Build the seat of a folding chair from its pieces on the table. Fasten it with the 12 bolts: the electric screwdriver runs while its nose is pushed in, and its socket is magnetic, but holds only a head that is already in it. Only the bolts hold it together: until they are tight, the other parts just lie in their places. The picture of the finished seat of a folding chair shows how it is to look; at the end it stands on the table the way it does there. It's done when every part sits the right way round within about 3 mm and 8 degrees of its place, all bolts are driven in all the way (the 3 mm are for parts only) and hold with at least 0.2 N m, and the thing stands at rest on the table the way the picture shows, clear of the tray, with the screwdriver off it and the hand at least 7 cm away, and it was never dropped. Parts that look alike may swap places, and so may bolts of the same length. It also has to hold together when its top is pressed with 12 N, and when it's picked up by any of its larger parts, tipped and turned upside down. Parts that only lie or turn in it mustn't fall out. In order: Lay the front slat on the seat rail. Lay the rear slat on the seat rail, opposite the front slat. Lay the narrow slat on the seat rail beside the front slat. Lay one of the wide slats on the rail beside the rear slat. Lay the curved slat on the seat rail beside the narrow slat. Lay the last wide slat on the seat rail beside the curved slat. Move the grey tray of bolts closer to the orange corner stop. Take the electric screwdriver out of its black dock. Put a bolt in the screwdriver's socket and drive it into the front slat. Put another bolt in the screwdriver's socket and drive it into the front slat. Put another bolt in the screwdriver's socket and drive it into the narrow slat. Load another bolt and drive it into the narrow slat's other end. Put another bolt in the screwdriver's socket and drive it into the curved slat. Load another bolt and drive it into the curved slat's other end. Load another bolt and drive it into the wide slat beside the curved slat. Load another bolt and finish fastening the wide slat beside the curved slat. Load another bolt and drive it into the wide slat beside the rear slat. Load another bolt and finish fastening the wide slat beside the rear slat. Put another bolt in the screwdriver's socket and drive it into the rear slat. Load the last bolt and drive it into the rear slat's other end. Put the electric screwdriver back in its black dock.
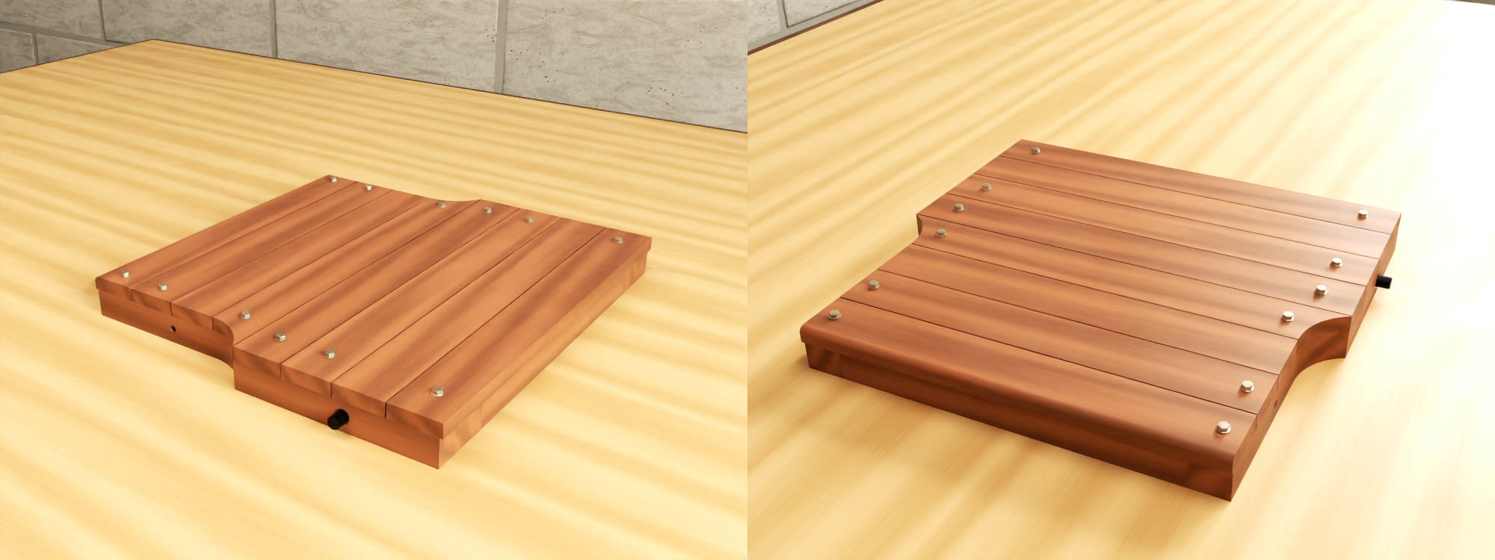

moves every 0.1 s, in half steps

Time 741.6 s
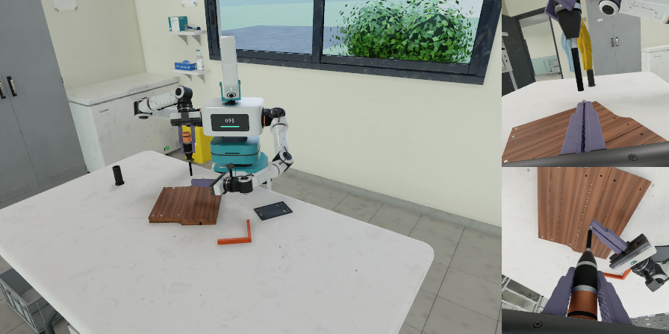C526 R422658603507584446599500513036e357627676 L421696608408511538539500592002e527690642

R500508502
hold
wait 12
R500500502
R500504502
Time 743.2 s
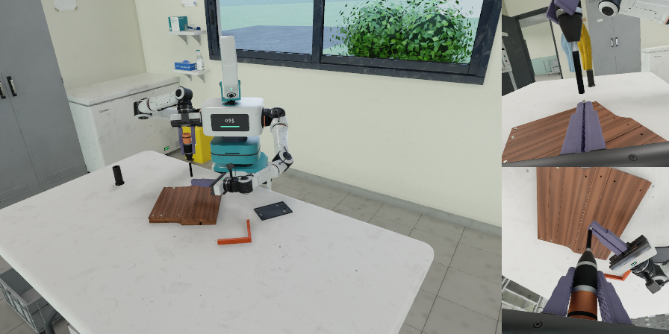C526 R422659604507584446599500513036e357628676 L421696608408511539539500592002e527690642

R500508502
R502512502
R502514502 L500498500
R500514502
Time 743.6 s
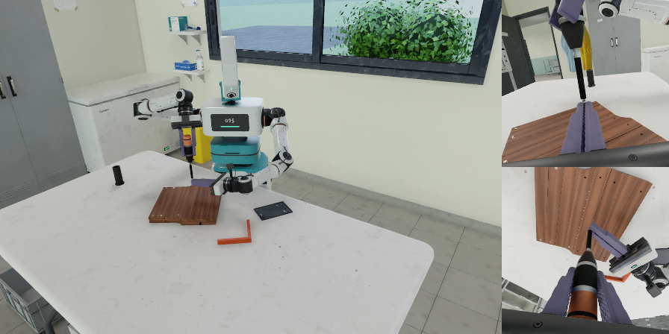C526 R422662604507584446599500513036e356629676 L421696608408511539539500592002e527690642

R500512502
R500512502
R500514500
R500514500502498500500
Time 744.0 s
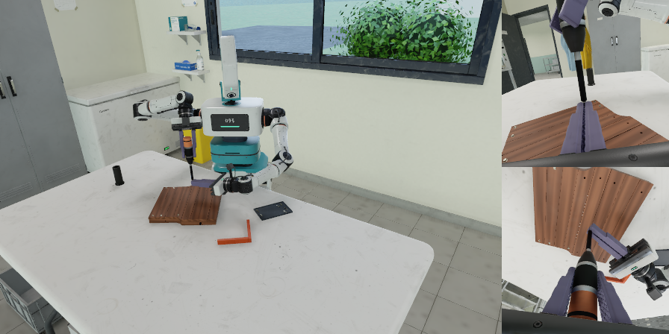C526 R422664604507583445599500513036e355630676 L421697608408512539539500592002e527690642

hold
hold
R502506500
R502502500
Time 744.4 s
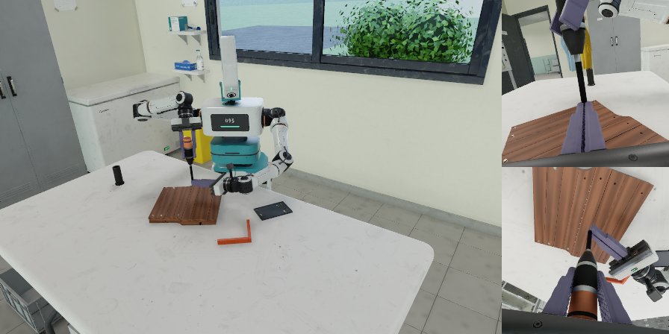C526 R422664604507584446599500514036e355630676 L421696608409512539539500592002e527690642

R502500500
R502500500
R502500500
hold
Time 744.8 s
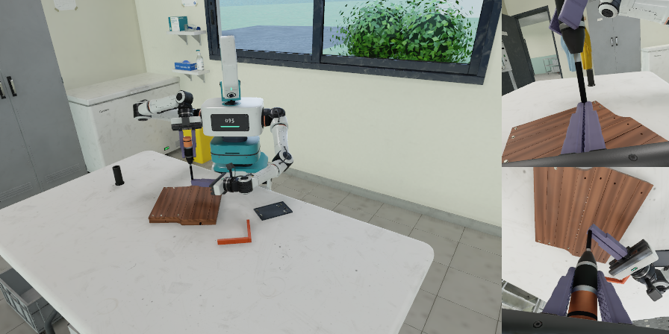C526 R422663604507584446599500513036e356630676 L421696608408511539539500592001e527690642

hold
hold
hold
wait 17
L500498500502500500515
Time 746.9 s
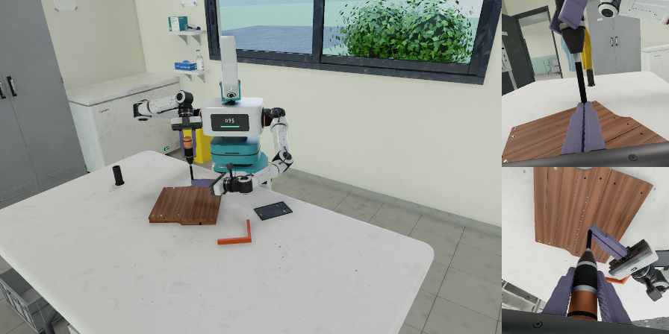C526 R422663604507584446599501513036e356630676 L421696608408511539539500592001e527690642

L500498500502500500513
hold
hold
hold
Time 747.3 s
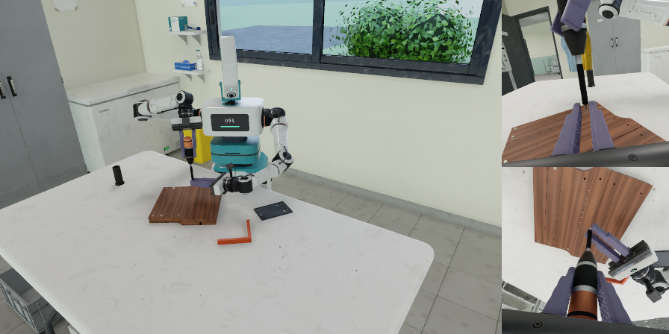C526 R422664604507584446599500514036e356630676 L421695608408511539539499592014e527690642

hold
L502504500
L508502498
L518500493
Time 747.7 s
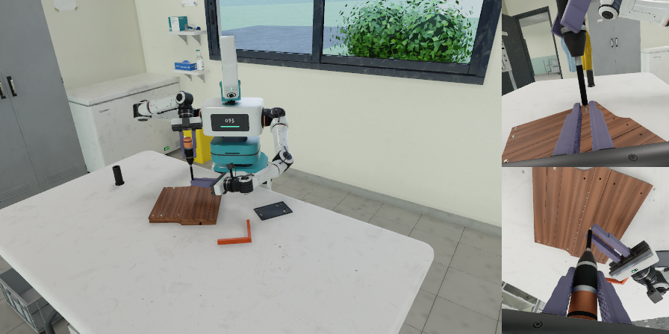C526 R422664604507584446599500514036e356630676 L422696608408511539539499592014e527690642

L533498488502500498500
R500498502500502500500 L547498484504498494496
R498500508500508500500 L553500485511498485500
R493502514500514500500e500488506 L555502485517498477500
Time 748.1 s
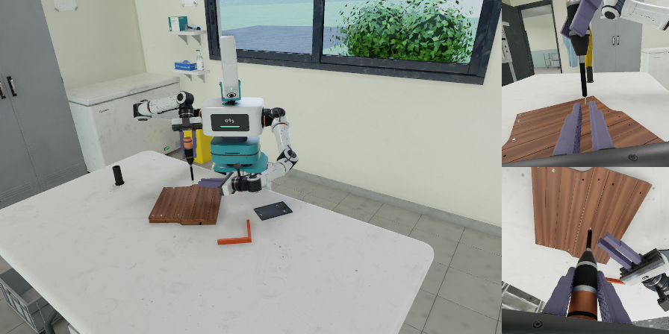C526 R422664605505584446600500510036e356630676 L432695604409516538537490592014e532688642

R483506523502524500500 L553506489524496467506
R474510535504534500500 L550510493528492461500
R470516544504544500500 L548510495530488458500
R467518552504550500500 L550512495530488456500
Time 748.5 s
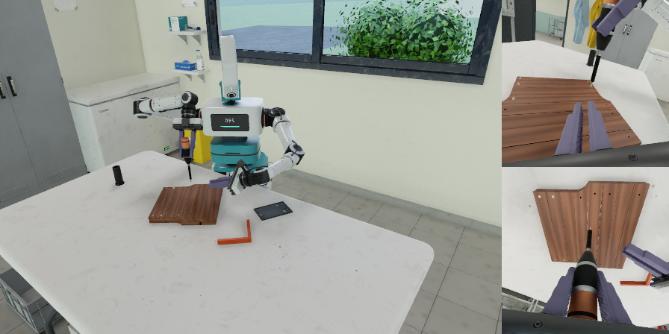C526 R416667613490585448598500481036e356627677 L443698603414534538524461589010e540681641

R467518556502552500500 L552510495530486458500
R467518554500552502500 L552510497530482458500
R471522549498546502500e510476507 L552510497528480457500
R478526539498538502500e509470511 L550510495528480457500
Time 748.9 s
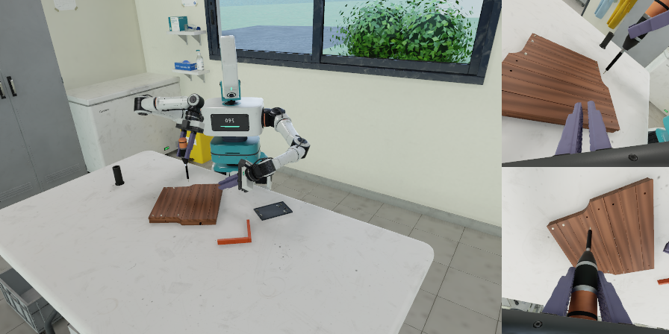C526 R409672624472584454585500448036e357624678 L454700602423552536496439579010e547673640

R485528527498526500500 L550510493526476457500
R491528518500516500500 L550510493524474457500
R496522508 L552510495522472459500
R500514502 L552510495522470459500
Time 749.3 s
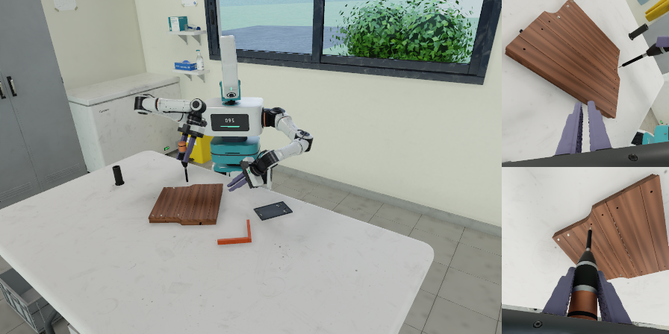C526 R407678627467584457579500439036e358623678 L465702600435568533461432562010e551665640

R502506500 L552508495520470459500
L552506495518468461500
L554506495516466461500
L554506495514464461500
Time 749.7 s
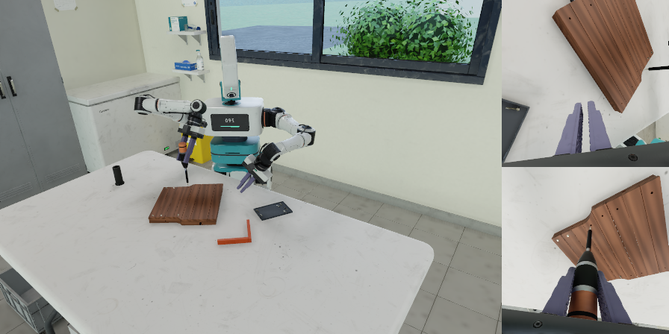C526 R408679626467584457580500439036e358623678 L477704599450582529429442540010e554658641

L552506493512462463500
L552508493512462463500
L553508491510460462500
L552506493506460464500
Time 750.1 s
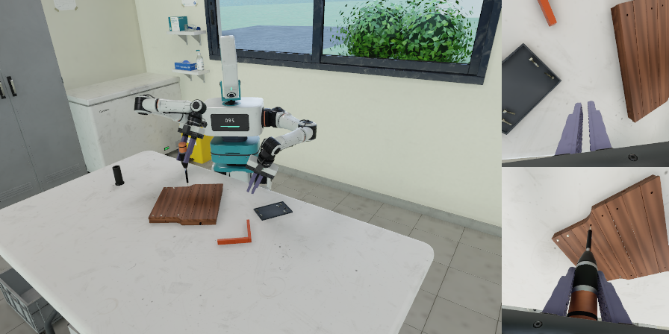C526 R408679626467584457580500440036e358623678 L488706597466591523408463511010e556652642

R500498502 L554506495504458464500
L554508493502458466500
L555506491500456466500e506472506
L555506491500456468500
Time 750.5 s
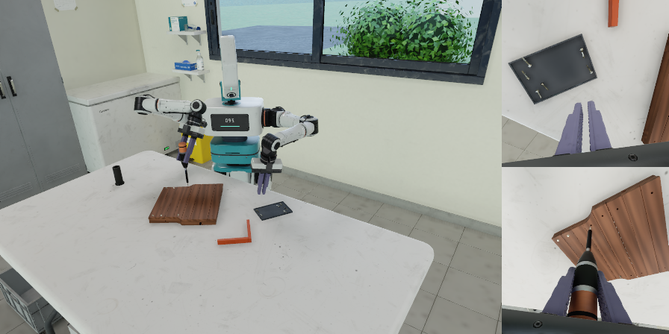C526 R407679627467584457580500440036e358623678 L500707596485598516403488479010e558647644

L554504493496456468500
L554506495494456470500
L548504495493460474500
L540504494493466478500
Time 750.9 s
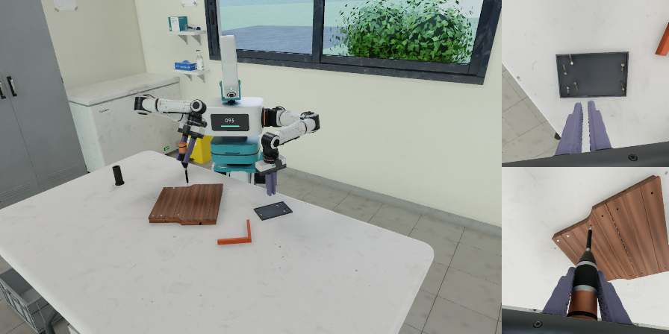C526 R408679627467584457580500440036e358623678 L512708594502600510414506450010e559643645

L528502495493476484500
L518500497495484488500
L510498499498492494500
hold
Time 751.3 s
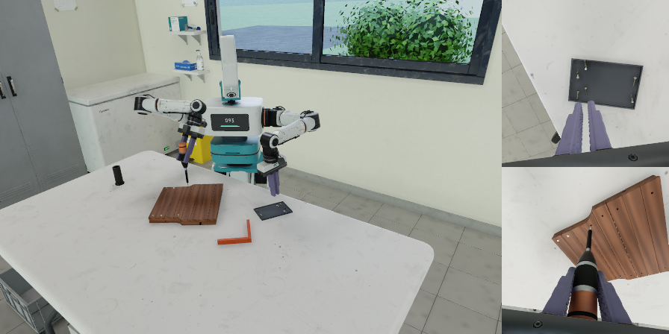C526 R407679627467584457580500440036e358623678 L515708594508599507420511440010e559642645

hold
hold
hold
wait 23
R502500500 L502512498
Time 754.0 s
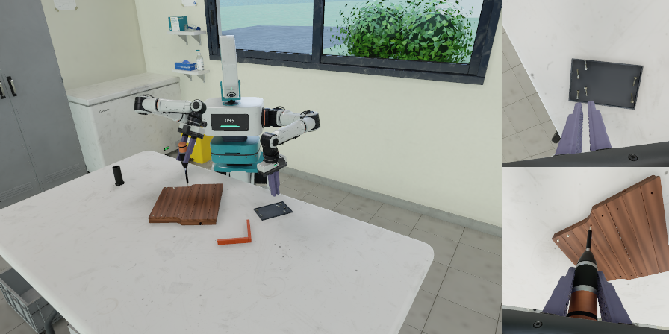C526 R407679627467584457580500440036e358623678 L515708594508599507420511441010e559642645

R502504500 L504532494500498500500
R502508500 L506546492500496500500
R502510500 L504548492500496500500
R502510502 L502540494
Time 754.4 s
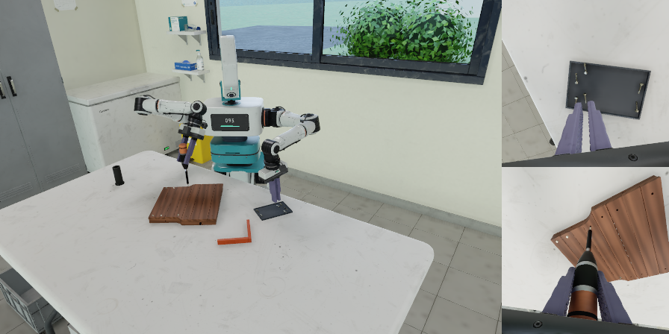C526 R408680626467584457580500440036e358624677 L516717592508599508422511439010e559645644

R502508502 L500528496
R500506500 L500518500
R500506500 L500512500
L500508500
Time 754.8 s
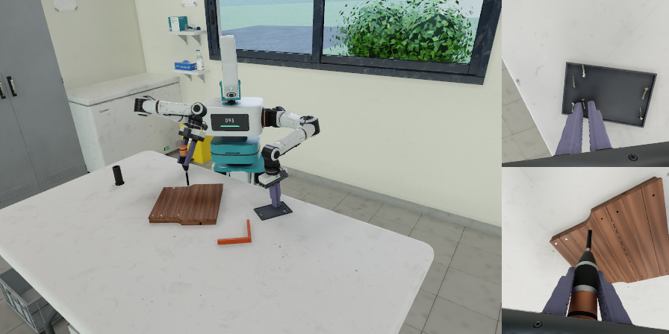C526 R408683627467584457580500440036e358624677 L516722592508599508422511439010e559648644

hold
hold
hold
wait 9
L500500500500498500503
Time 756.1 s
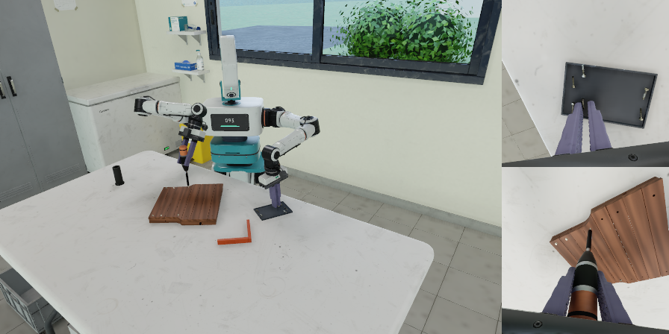C526 R408683627467584457580500440036e358625677 L516722592508599508422511439010e559648644

R500502500
R500504500
R500504502
R500504502 L498500498500500502496
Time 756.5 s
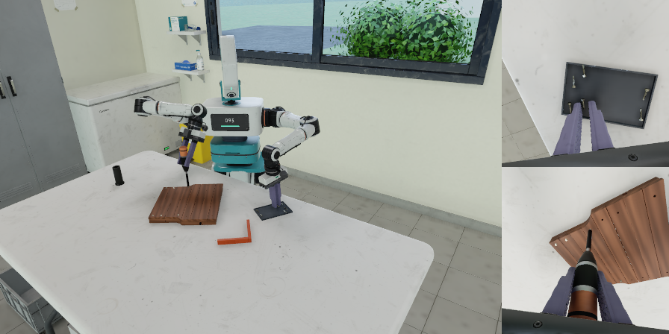C526 R408684627467584457580500440036e358625677 L516722592508599508422511438013e559648644

R500506500 L496500498
R500508498 L496502498498500502500
R500510500 L498502498496502506500
R500510500 L500502500493500510500
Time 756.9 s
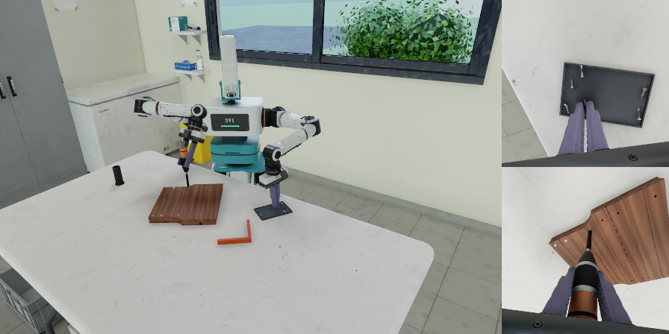C526 R408684627467584457580500440036e358625676 L516722591505600505422507438005e560648645

L500502500491500510500
R502508502 L500502500494500508500
hold
R500508502500500500500 L500500500500500502500
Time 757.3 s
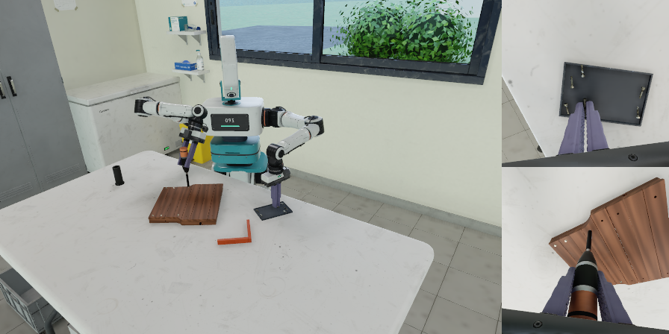C526 R408685627467584457580500439036e358625676 L516722591500600502422501438005e565649647

hold
hold
hold
L500502498500500500497
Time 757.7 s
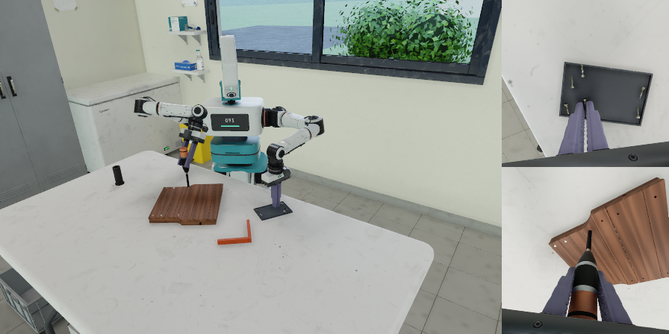C526 R408685627467584456580500439036e358626676 L516722592500600502422501438005e565649647

R498508500
hold
L500500500
hold
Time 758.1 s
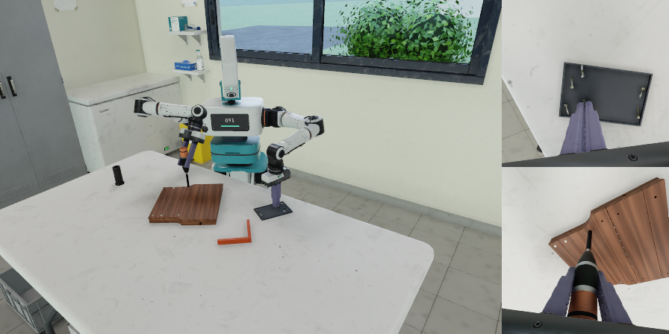C526 R408685627467584456580499439036e358626676 L516722591500600502421501438002e565649647

hold
hold
hold
hold
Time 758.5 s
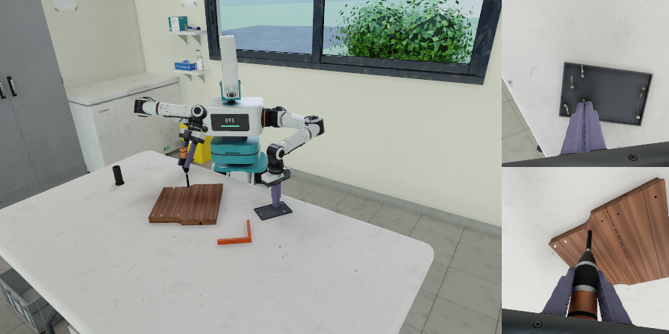C526 R408685627467584456580499439036e358626676 L516722591500600502421501438002e565649647

R500506500
hold
hold
R500506500
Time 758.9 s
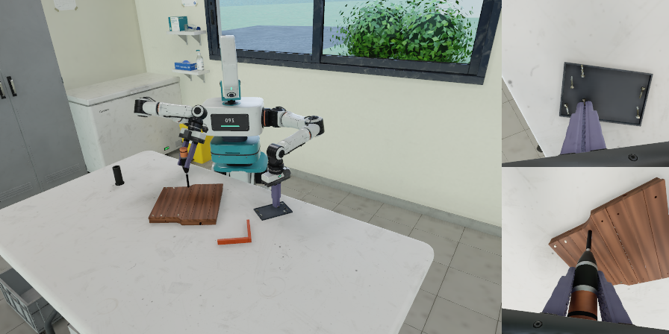C526 R408685627467584456580500439036e358626676 L516722591500600502421501438002e565649647

hold
hold
hold
L500498500
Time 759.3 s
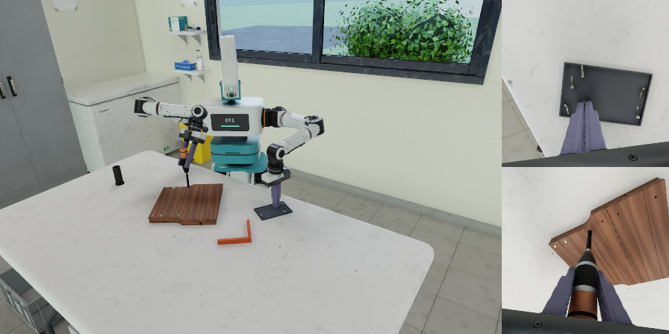C526 R408685627467584456580500439036e358626676 L516722591500600502422501438002e565649647

L500490500
L500474500e500482502
L498450502
L498438502
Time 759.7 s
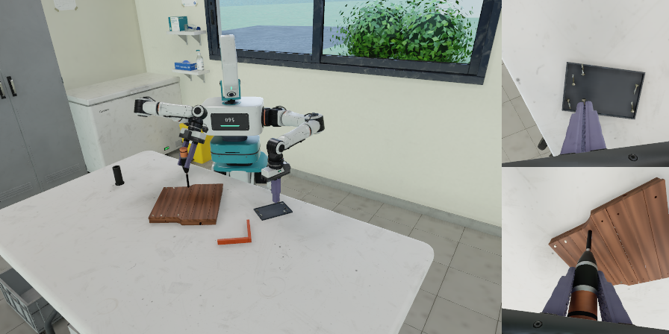C526 R408685627467584456579500439036e358625676 L515714592500600501421500438002e565645648

L498442502
L500458500
L500480500
hold
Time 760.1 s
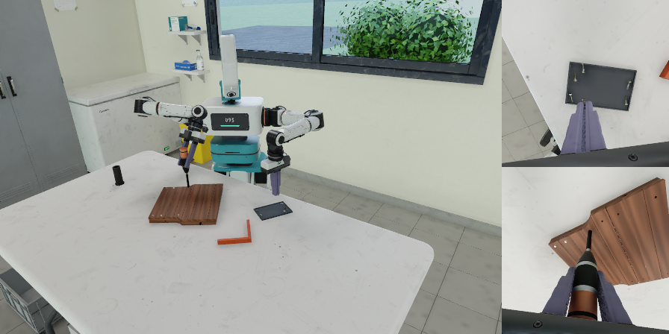C526 R408685627467584456580500439036e358625676 L515707592500600501421501438002e565642648

hold
hold
hold
hold
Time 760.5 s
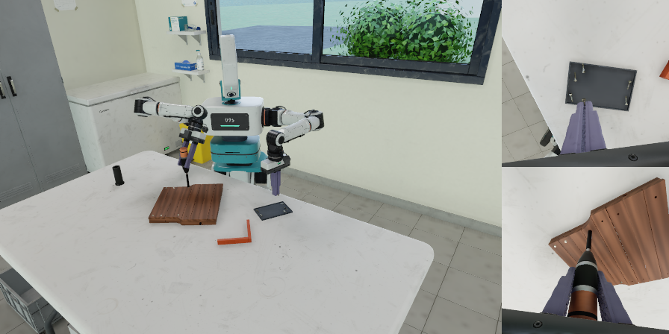C526 R408685627467584456580500439036e358625676 L515707592500600502421501438002e565642648

hold
hold
hold
hold
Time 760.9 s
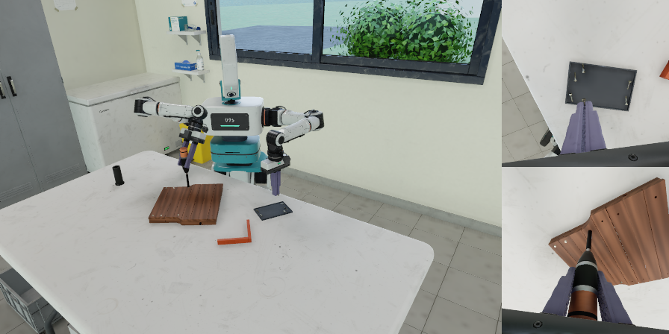C526 R408685627467584456580500439036e358625676 L515707592500600502421501438002e565642648

hold
hold
hold
L494500500500504502500
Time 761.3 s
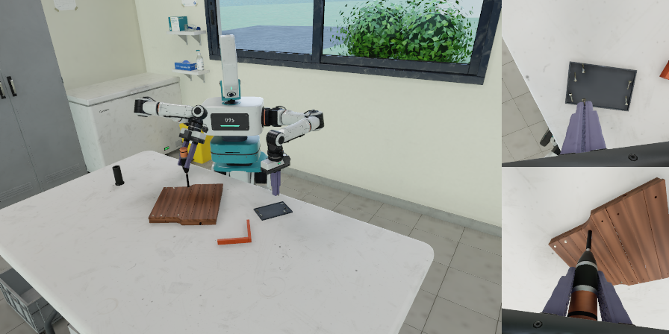C526 R408685627467584456580500439036e358625676 L515707592500600502421501438002e565642648

L488500499500510504500
R500506500 L476500501500520508500
L462498502499530512500
R500508500 L448498503499540514500
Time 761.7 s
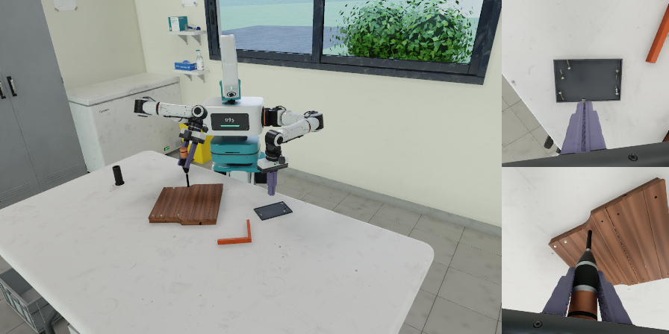C526 R408685627467584456580500439036e358625676 L509707592493600502412495454002e564643647

L438498505499546518500
L434500507497550520500
L434500507493550520500
L432498506491550522500
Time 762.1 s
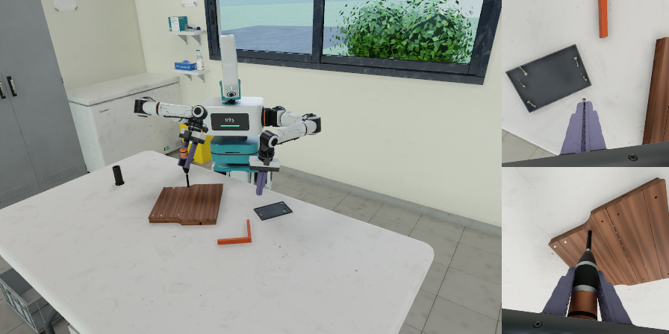C526 R408685627467584456580500439036e358625676 L495707594480598503403480490002e561646645

R498508498 L432498506491550522500
L432498506489550521500
R500506500 L432500506487548521500
R500506500 L434498507485548521500
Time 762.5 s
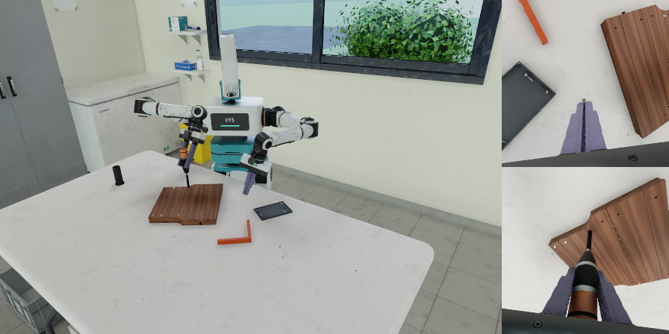C526 R408686627467584457580500439036e358626676 L480706595466594505410466528002e558650643

L436496505485548521500
L436496505483546521500
L436498505481546523500
L434496507479546523500e484516493
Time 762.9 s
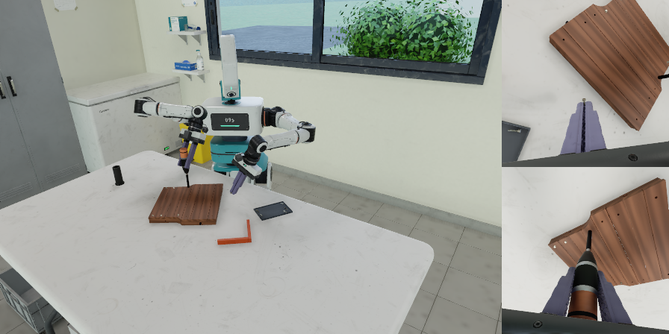C526 R408686627467584457580500439036e358626676 L465706596453588507433459562002e554654641

R500508500 L434494507477544523500
L433494509475544523500
L433500509475542523500
L432498506473540525500
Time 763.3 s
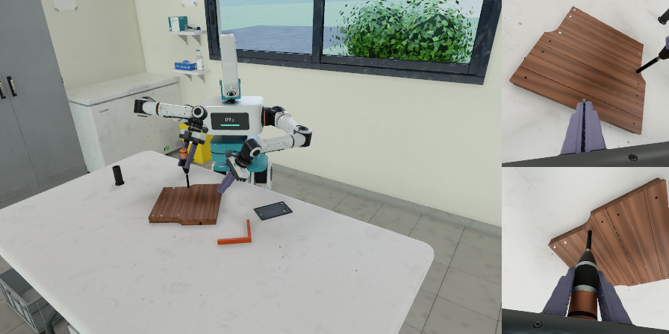C526 R408686627467584457580500439036e358625676 L451704598441580509464464586002e549659639

L434498507471540524500
L436498507469540522500
R498508500 L436498507469538522500
L440500505469534522500
